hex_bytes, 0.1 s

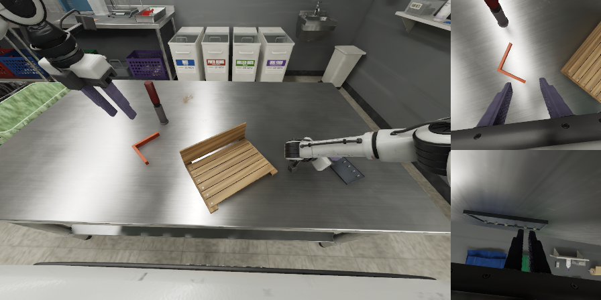R 461 506 379, 88 42 23, -25 0 97, 11. L -316 284 377, 5 98 20, 98 -1 -20, 56. Base. Head 2 51. Camera 539, 0 78 63, 100 0 0

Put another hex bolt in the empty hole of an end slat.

7DC7F6879800800800EA88008008008008008008FC800800800800800
